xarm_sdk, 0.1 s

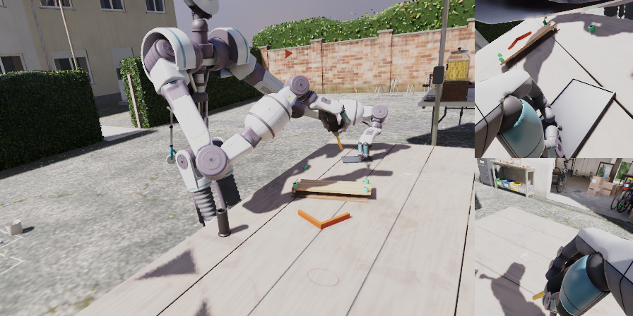R 556 180 1027, -3 40 -92, 98 19 5, 22, tips 22 37 153, 33 77 154, 8 81 153. L 561 558 766, -6 -5 -100, 0 100 -5, 0, tips 24 -44 132, 27 -73 134, 9 -54 91. Base. Camera 1056 -1065 1352, -61 73 -31, 78 61 -11
right.set_servo_cartesian([555.9, 180.5, 1026.7, 177.2, -23.6, 102.0])
right.set_gripper_position(155)
right.move_thumb(22.4, 37.2, 153.0)
right.move_index(33.2, 77.3, 153.8)
right.move_middle(8.2, 81.3, 152.8)
left.set_servo_cartesian([561.4, 558.1, 765.8, -177.1, -3.5, 179.6])
left.set_gripper_position(0)
left.move_thumb(24.3, -44.2, 132.1)
left.move_index(27.0, -73.3, 134.0)
left.move_middle(8.7, -54.1, 90.7)
base.move(0.0, 0.0, 0.0)

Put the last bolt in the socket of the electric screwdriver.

right.set_servo_cartesian([555.9, 180.1, 1027.8, 177.2, -23.5, 101.9])
right.set_gripper_position(50)
right.move_thumb(22.7, 62.3, 145.0)
right.move_index(31.9, 69.3, 151.5)
right.move_middle(7.7, 62.5, 143.8)
left.set_servo_cartesian([561.0, 559.0, 763.7, -177.1, -3.5, 180.6])
left.move_thumb(24.3, -42.2, 133.1)
left.move_index(27.0, -74.3, 134.9)
left.move_middle(8.7, -54.1, 92.7)
base.move(0.1, -0.2, 0.0)
